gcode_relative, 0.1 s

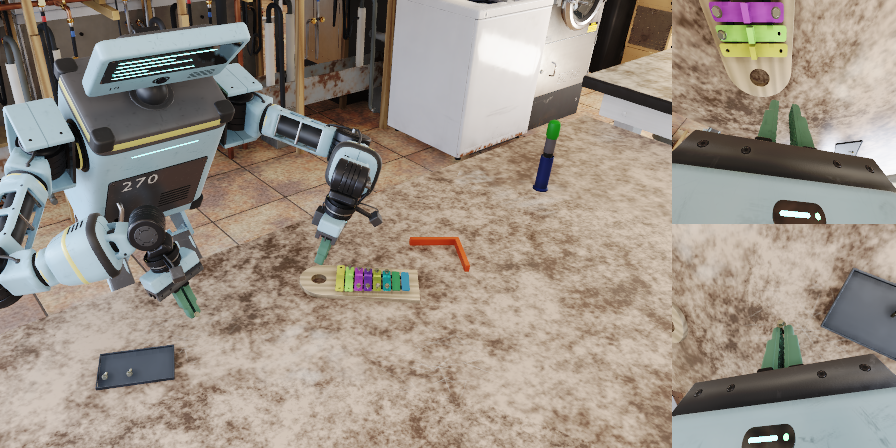R 524 -130 79, 21 25 -95, 16 -96 -21, 4. L 562 177 111, -17 -21 -96, 59 -80 7, 16. Base. Camera 1482 -535 915, -66 54 -53, 62 78 3

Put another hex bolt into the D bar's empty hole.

T1 G91 G1 X1.8 Y12.6 Z3.5 A0.4 B-2.7 C3.3 S0.0
T2 G91 G1 X1.0 Y-9.2 Z3.8 A-1.3 B0.7 C-0.9 S16.1
